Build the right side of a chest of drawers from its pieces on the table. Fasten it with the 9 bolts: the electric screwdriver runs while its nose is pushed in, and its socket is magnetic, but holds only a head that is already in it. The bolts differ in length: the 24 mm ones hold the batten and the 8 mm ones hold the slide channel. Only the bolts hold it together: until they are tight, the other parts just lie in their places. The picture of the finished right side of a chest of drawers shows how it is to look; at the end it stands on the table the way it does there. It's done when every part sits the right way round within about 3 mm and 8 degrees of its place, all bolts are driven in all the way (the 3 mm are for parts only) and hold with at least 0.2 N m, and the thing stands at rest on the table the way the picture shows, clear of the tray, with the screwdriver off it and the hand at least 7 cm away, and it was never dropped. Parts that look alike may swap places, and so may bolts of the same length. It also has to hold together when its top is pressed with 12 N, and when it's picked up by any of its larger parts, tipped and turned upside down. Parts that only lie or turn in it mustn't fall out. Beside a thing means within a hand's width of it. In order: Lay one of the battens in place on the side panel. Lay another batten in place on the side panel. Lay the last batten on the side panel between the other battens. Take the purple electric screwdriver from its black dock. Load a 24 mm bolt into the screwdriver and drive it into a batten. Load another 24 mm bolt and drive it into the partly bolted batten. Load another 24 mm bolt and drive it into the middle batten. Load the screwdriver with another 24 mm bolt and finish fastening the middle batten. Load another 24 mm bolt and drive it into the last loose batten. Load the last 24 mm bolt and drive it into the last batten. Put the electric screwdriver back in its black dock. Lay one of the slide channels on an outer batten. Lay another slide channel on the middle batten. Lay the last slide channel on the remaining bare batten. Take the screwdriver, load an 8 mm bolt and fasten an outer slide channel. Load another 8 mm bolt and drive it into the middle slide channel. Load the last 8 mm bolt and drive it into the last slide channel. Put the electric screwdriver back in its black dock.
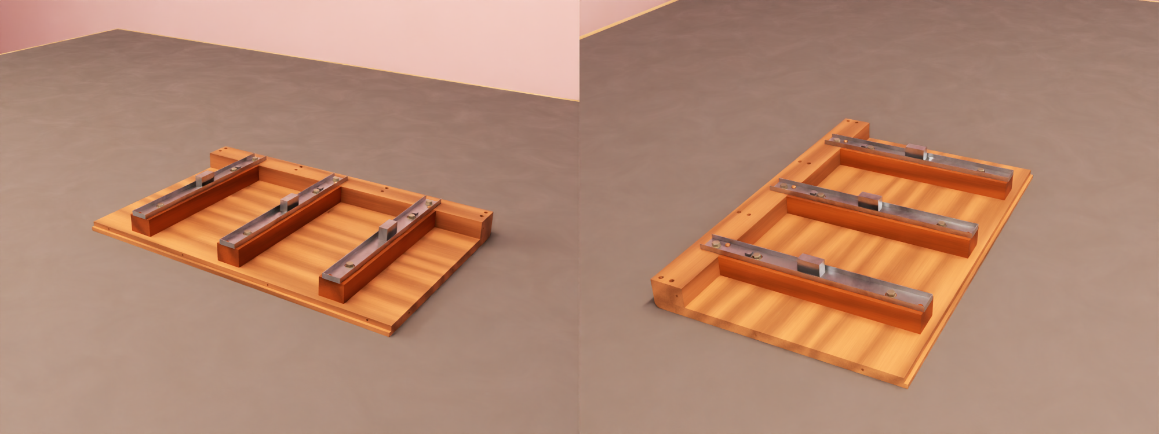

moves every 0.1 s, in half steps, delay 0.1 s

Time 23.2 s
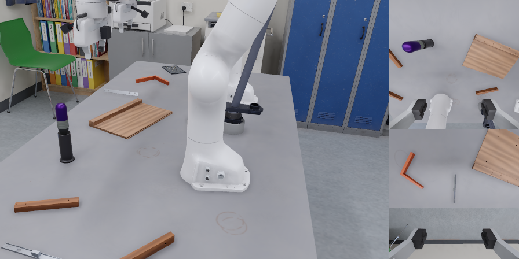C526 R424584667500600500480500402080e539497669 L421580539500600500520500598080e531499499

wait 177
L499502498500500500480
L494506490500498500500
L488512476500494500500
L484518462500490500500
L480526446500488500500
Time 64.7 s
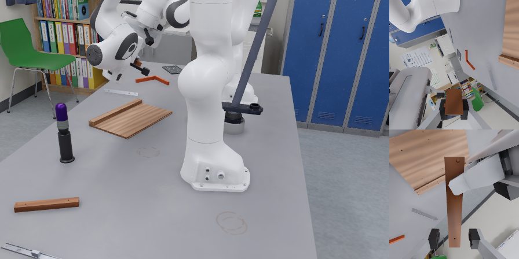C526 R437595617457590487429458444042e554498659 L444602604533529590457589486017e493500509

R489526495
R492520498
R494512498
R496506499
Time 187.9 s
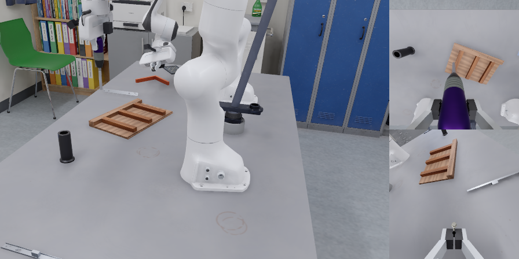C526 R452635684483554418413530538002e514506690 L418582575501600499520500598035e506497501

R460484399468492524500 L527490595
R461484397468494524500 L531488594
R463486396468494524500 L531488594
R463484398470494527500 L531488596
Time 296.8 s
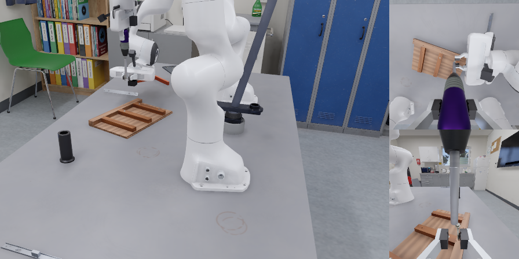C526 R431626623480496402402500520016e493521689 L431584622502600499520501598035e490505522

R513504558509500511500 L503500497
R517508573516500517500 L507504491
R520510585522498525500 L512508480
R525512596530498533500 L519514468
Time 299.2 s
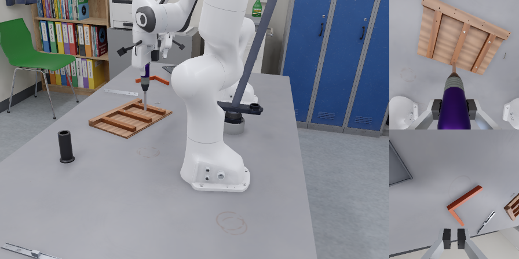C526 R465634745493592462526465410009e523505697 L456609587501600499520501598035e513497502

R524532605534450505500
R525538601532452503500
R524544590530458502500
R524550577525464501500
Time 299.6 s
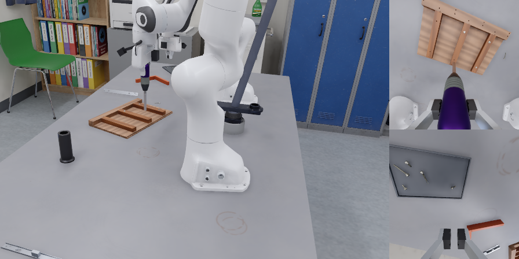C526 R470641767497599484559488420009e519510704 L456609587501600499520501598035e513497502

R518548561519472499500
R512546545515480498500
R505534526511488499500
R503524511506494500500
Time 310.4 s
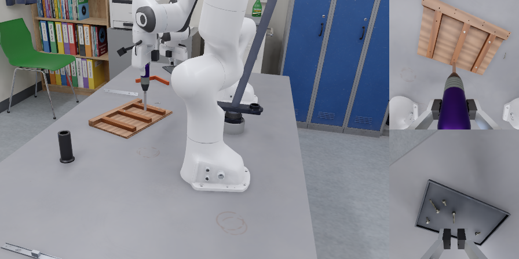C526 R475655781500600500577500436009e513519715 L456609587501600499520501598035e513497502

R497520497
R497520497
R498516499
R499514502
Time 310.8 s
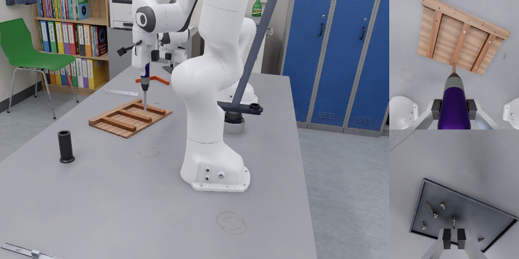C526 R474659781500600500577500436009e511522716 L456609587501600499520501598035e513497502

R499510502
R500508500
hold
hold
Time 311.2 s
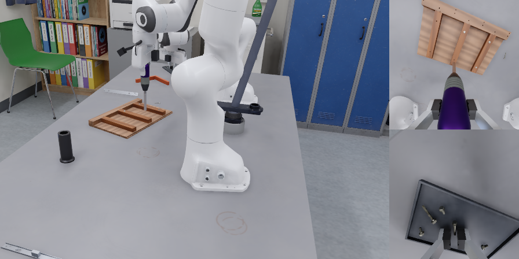C526 R474660781500600500577500436009e511523717 L456609587501600499520501598035e513497502

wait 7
R500500500500500500497
hold
hold
R500500500500500500497
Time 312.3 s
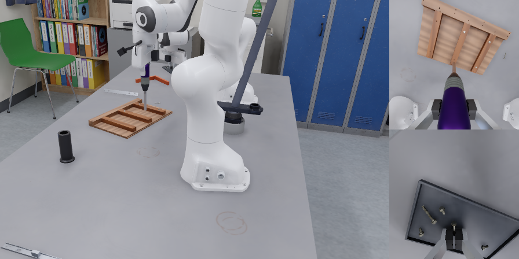C526 R474661781500600500577500436003e511523717 L456609587501600499520501598035e513497502

hold
hold
R500500500500500500505
R500494500 L500492500
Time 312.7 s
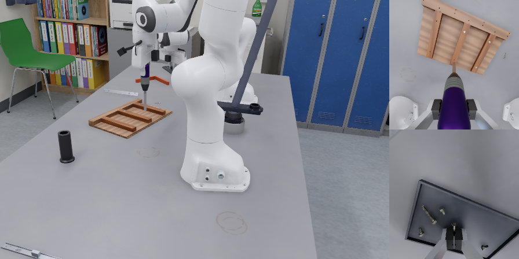C526 R474661781500600500577500436002e511523717 L456609587501600499520501598035e513497502

R502488501 L500486500
R502476501 L498476506
R501466496498502499500 L493470510
R496452484494508500500 L486462521
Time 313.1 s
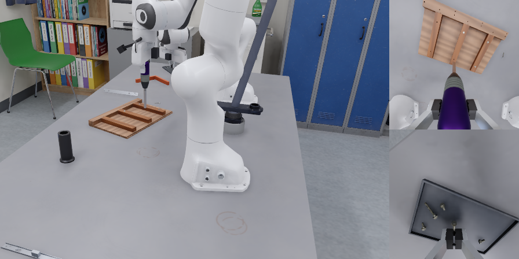C526 R474657781500600500577500436002e512521716 L456605588500600499520501598035e514497501

R490444468489514501500 L479456529
R486440452485522500500 L470454541
R485444437481530501500 L460454551
R483448422475538499500 L453454562
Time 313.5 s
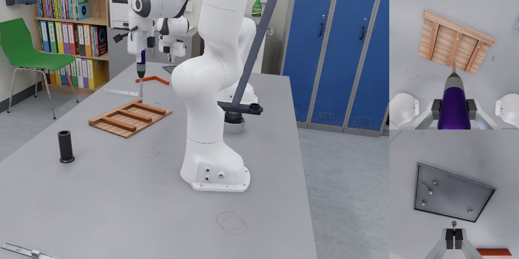C526 R472645773499600493568495426002e516514709 L450596595501600499520501598035e512497503

R480454411470544498500 L450450567
R475462404468546495500 L450450565
R473472399467546493500 L453452562
R472478394463546490500 L456458558
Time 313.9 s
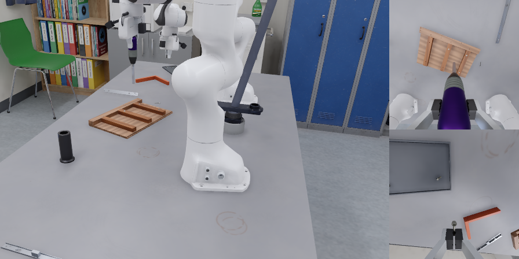C526 R468637755495596474540478411002e521507700 L440586608501600499520501598035e502499511

R471478396462546489500 L460466553
R469482396463546485500 L469474543
R467488395461546483500 L476482533
R471492396462544479500 L486490521
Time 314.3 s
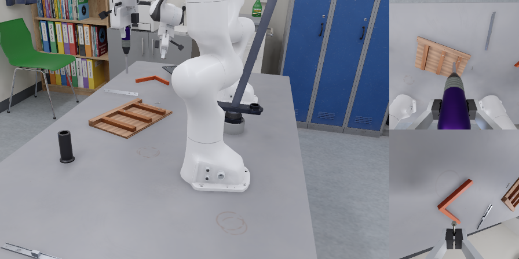C526 R461633733491587452505453412002e523504695 L433580619501600499520501598035e494502518

R475492397461542476500 L492496512
R474492395462540474500
R470494394460538474500
R469500389460536472500 L500500500
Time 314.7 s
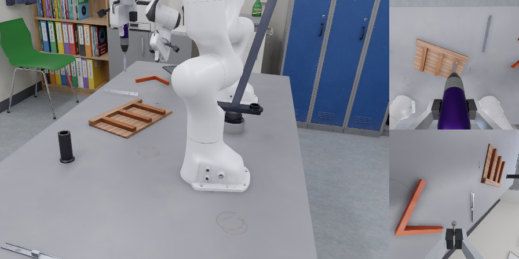C526 R454631708486571431466432435002e521504692 L431579621501600499520501598035e491504520

R471506390459534468500
R470504394460532466500
R471500398458530465500
R469498396458528463500
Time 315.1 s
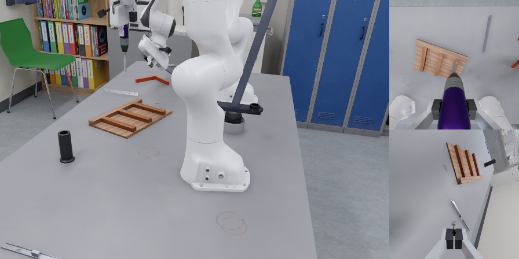C526 R449631689484555418440429464002e517506692 L431579621501600499520501598035e491504520

R470500394459524461500
R471496392460522459500
R471494392458520459500
R471494396458516459500
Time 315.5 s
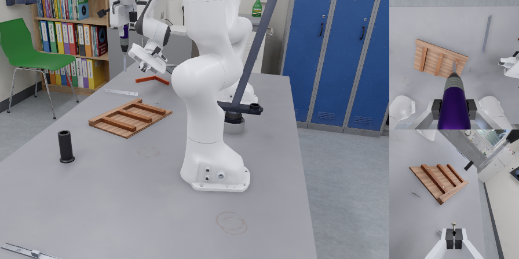C526 R443631666482534408417444496002e510509692 L431579621501600499520501598035e491504520

R473498399458514457500
R472494401458510457500
R472490401460508459500
R472486407464504465500
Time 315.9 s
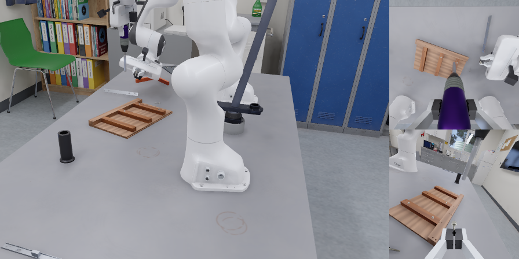C526 R436629643480509402404479518002e499517692 L431579621501600499520501598035e491504520

R477486412471502471500
R482488426479502477500
R488492438485502485500
R493494452492500491500
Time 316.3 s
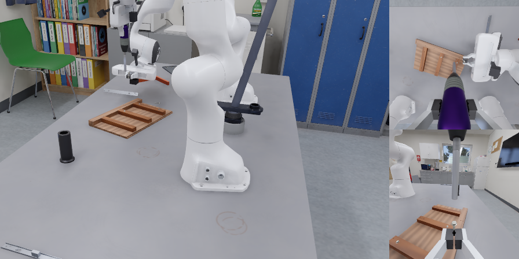C526 R432627628480497402402498520002e494520691 L431579621501600499520501598035e491504520

R496496462497500497500
R497496474
R499498483
R498500493
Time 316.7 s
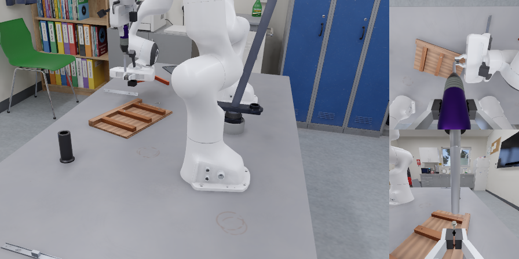C526 R431626621480495402402500520002e492521688 L431579621501600499520501598035e491504520

hold
hold
R500500500
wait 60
L501502496
L502508494
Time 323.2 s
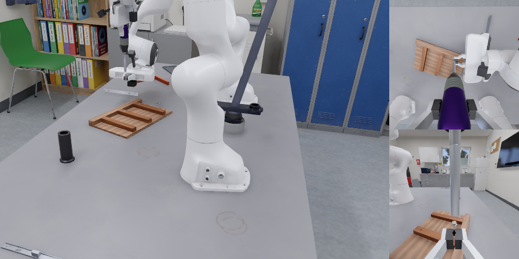C526 R431626620480495402402500520002e492521688 L431579621501600499520501598035e491504520

L501510498
L500508500
L500508500
L501508498
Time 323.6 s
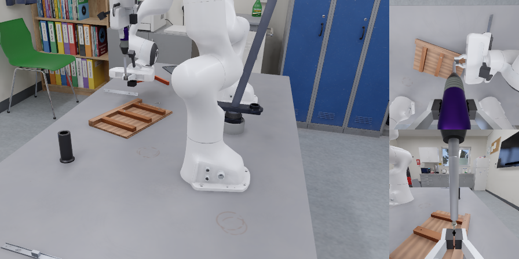C526 R431626620480495402402500520002e492521688 L431582620501600499520501598035e491504520

L501506498
L502508499
L500510500
L500512500
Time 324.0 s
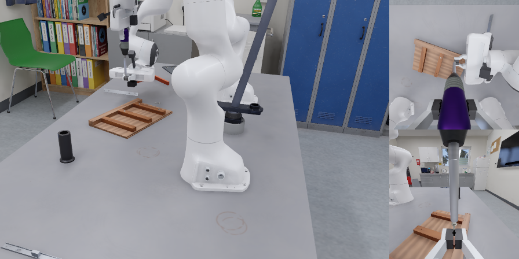C526 R431626620480495402402500520002e492521688 L431583620500600500520500598035e492503520

L502510501
L503508503
hold
R500496500502500501500 L499508502
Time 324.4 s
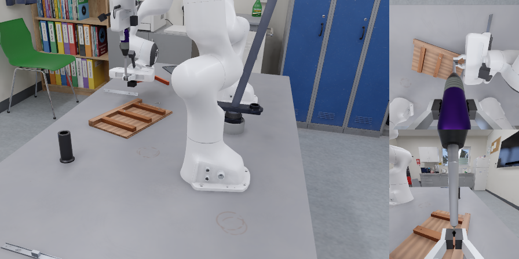C526 R431626620480495402402500520002e492521688 L432583621500600500520500598035e491504520

R499496502509500498500
R499496502514500496500 L501506498
R499498502518500497490 L503504497
R499498502517500499500 L503508497
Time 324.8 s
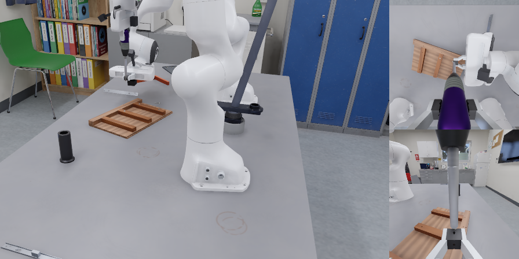C526 R431626621480503402402501520000e494519686 L431584621500600500520500598035e491504520

R499496502511500499500 L502512499
L502514501
L502516501
R501496498498500499500
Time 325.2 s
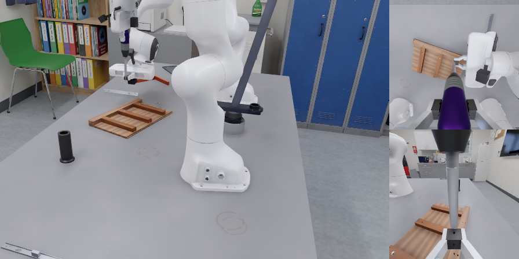C526 R431626621480509403402500520000e497516684 L432585621500600500520500598035e491504520

R501496498491500502500 L503510503
R501496498484500504500 L503508503501500498500
R501498498480500505505 L501502504
R499496498480500503500 L501496502
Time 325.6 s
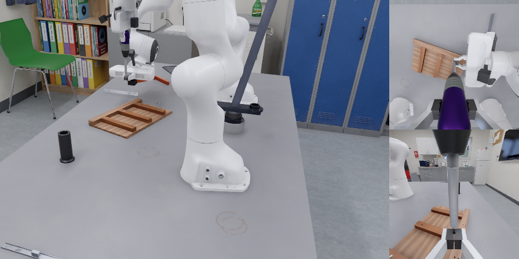C526 R431626621480502402402500520001e495518685 L432585621500600499520501598035e491504521

L501498502
R501498498496500501500
hold
hold
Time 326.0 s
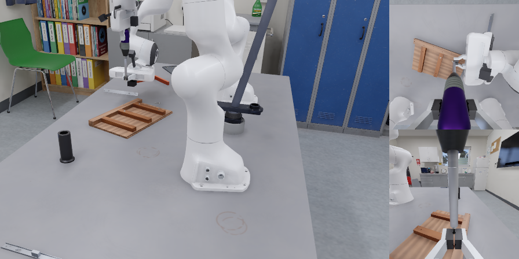C526 R431626620480495402402500520002e493521688 L432584621501600499520501598035e491504521

R498498499
hold
hold
hold
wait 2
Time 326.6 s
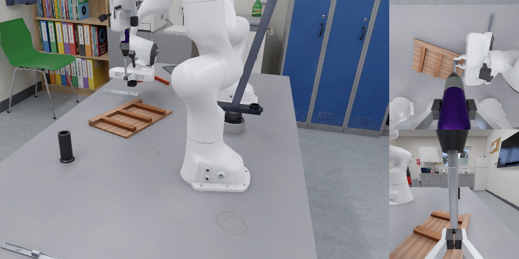C526 R431626621480495402402500520002e492521688 L432584621500600499520501598035e491504521

hold
hold
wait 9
L501504498
R500498500507500498500
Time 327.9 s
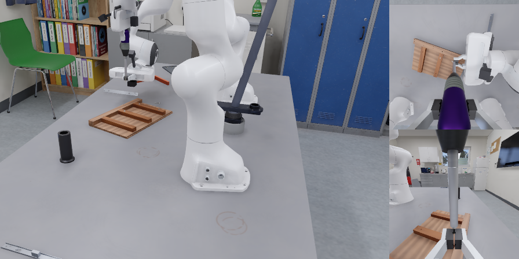C526 R431626621480495402402500520002e492521688 L432584621500600499520501598035e491504521

R500498500522500496500 L501504498
R501498502533500495500
R501496504537500494500 L500504500
R501496504531500494500 L500508500
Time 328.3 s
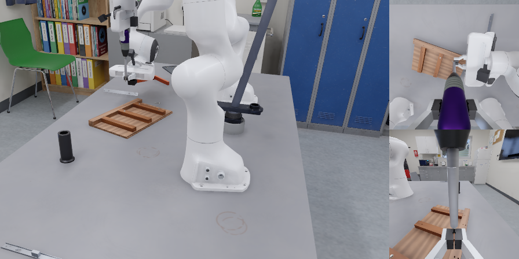C526 R431626621480509402402500520002e497516684 L432584621501600499520501598035e491504521

L501510498
R500498500504500499500 L501514498
L502514501
R499496498493500502505 L501510502
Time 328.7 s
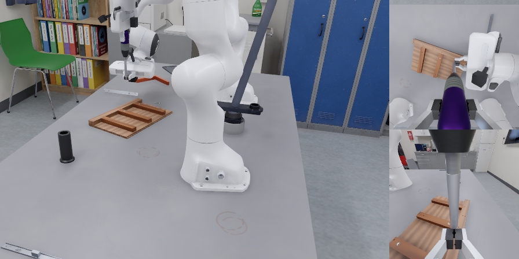C526 R431626622480523405402500520002e502512680 L431585621500600500520500598035e491504520

R499496496478500504500 L503508503
R497498495467500507500 L503504505
R497498495460498507490 L503498505
R500500500500500500500 L500498500500500500500
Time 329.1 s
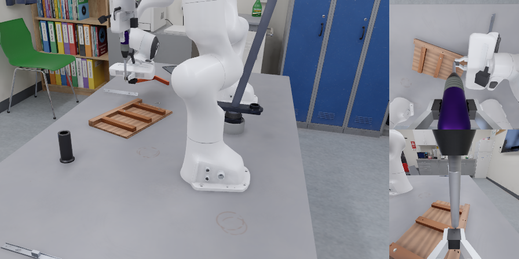C526 R431626621480511403402500521000e497515683 L431585621500600498519502598035e490504521

hold
hold
hold
hold
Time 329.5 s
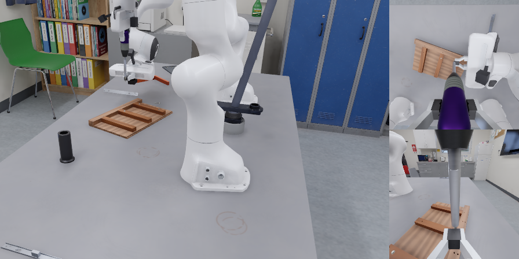C526 R431626621479511403402500521000e497516683 L431585621500600498519502598035e490504521

hold
hold
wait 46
R500498500500500500516
hold
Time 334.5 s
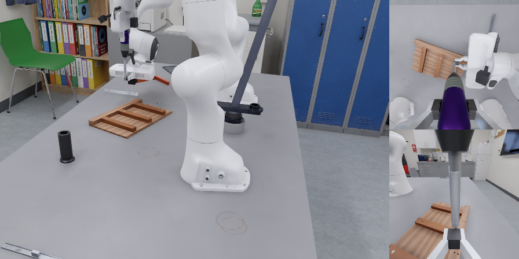C526 R431626621479511403402500521000e497516683 L431585621500600498519502598035e490504521

hold
hold
hold
R502502509
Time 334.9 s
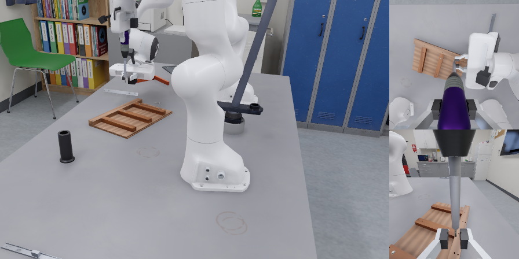C526 R431626621479511403402500521016e497515683 L431585621500600498519502598035e490504521

R503502518
R506500531
R509498542502500499496
R516500561507500496500 L504500495
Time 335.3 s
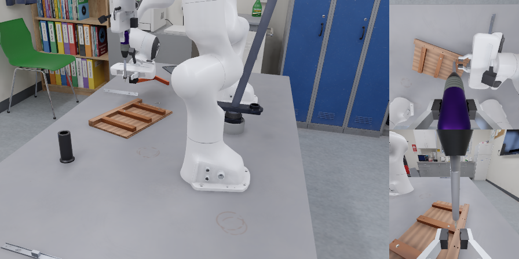C526 R432626625479511403402500521016e498515684 L431585621500600498519502598035e490504521

R521502573510500494500 L510506486
R523508586514500494500 L520510474
R523510594519500491500 L527516464
R523512602524502490500 L534520454
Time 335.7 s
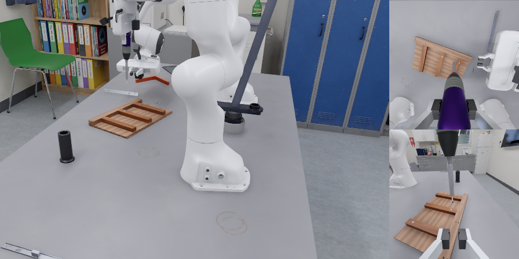C526 R437627644480523405402503521012e505511687 L435588616500600498519502598035e494502518

R520514604526502489500 L538524446501500498500
R521518602526502489500 L540524439
R521520602526502489500 L541526435
R521520602527502487500 L546526434
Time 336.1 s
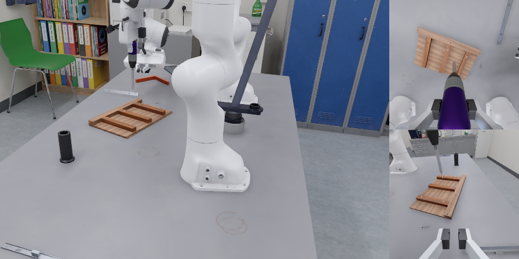C526 R442631666481541411403507524012e511508689 L443593604500600499520501598035e504498510

R520516604529502487500 L549528437
R520516604528502489500 L545528444501502498500
R522518600528502489500 L539532451
R521518602528504489500 L530532461
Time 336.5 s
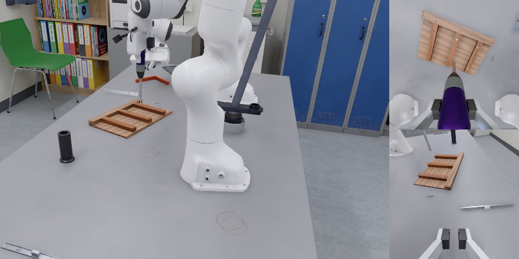C526 R446634685483557419404510527012e513507690 L452599592501600500520500598035e511497504

R522516606528504489500 L523532469
R526514605528504489500 L514528481
R526512599528504489500 L507524490
R523512600527506491500 L503516497
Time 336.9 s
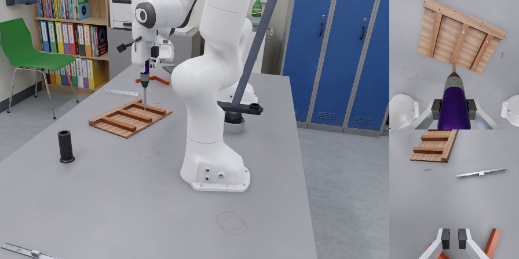C526 R452637707486572432406512532012e515507693 L456606587501600500520500598035e514497501

R523516602527506491500 L502510501
R524518605527506491500
R524516607527504491500
R525516609528504489500 L500498500
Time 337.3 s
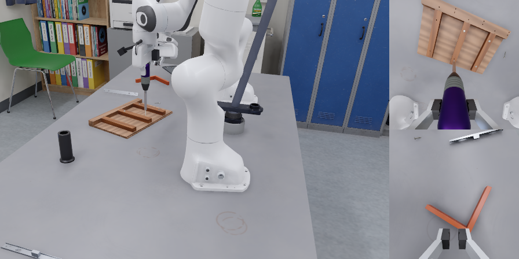C526 R457640728488585448408511538012e516507695 L456608587501600499520500598035e513497502

R524516607528506489500
R522516604529506492500
R522516604529506494500
R524514607529506494500
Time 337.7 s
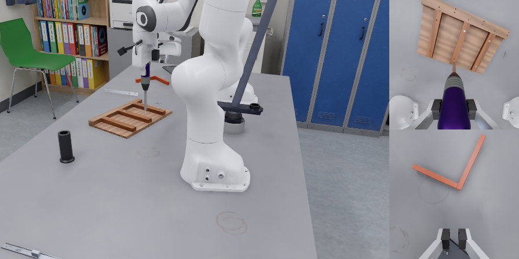C526 R463643754493594468411509545012e513511701 L456608587501600499520500598035e513497502

R525510609529506492500
R526510605529506492500
R526514599527506493500
R521520587524506494500
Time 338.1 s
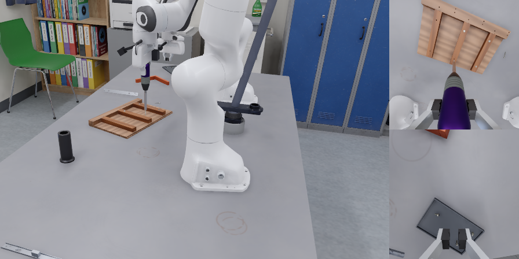C526 R468645773497599485413505549012e510514704 L456608587501600499520500598035e513497502

R517524573522504496500
R510526553517502499500
R507524535511502499500
R501520517507502498500
